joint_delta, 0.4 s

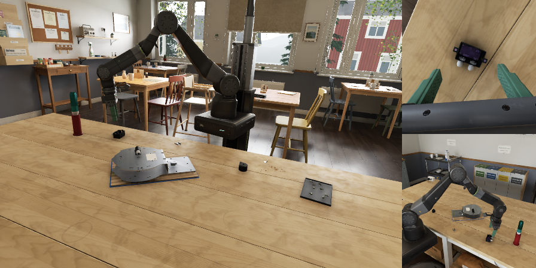R joints 39 56 65 5 66 1, 486 -399 866, -5 15 -99, 67 74 7, 83. Torso joints 463. Base. Camera 1258 608 1227, -80 -50 -34, -55 84 5

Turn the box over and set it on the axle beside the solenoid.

R508525462515546170500
